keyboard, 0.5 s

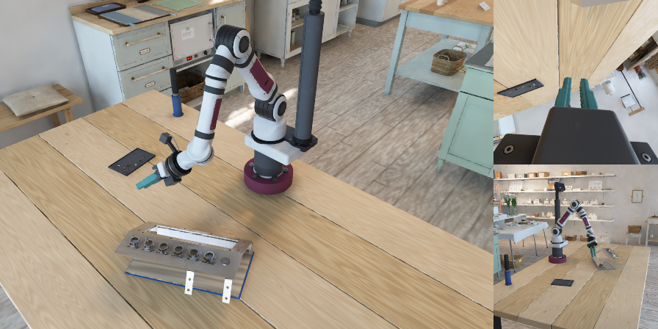R -301 713 877, -75 63 22, -56 -42 -71, 13. Camera 850, 0 59 81, 100 0 0

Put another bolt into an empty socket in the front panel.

> a29 f13 w111 k13 e18 l13
